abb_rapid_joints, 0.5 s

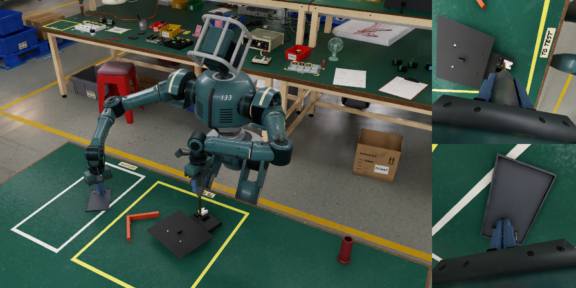R joints 65 55 -79 81 -103 78 -39, 500 -363 15, 0 0 -100, 90 -43 0, 2. L joints 88 33 -87 108 -90 93 -26, 420 100 166, -1 0 -100, -98 17 0, 37. Torso joints 352. Base. Camera 1550 816 1202, -74 -42 -53, -49 87 -1
T_ROB_R: MoveAbsJ [64.8,55.2,-78.8,81.0,-102.7,78.2,-38.6], vmax, fine, tool0;
T_ROB_R: g_MoveTo 1.7;
T_ROB_L: MoveAbsJ [88.4,33.4,-86.7,107.5,-90.4,92.7,-25.9], vmax, fine, tool0;
T_ROB_L: g_MoveTo 37.3;
Set_torso [352.0];
Set_base [0.0,0.0,0.0];

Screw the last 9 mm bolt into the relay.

T_ROB_R: g_MoveTo 0.0;
T_ROB_L: MoveAbsJ [88.4,33.8,-86.6,107.7,-90.3,92.6,-26.3], vmax, fine, tool0;
T_ROB_L: g_MoveTo 0.0;
Set_base [0.0,0.2,0.0];
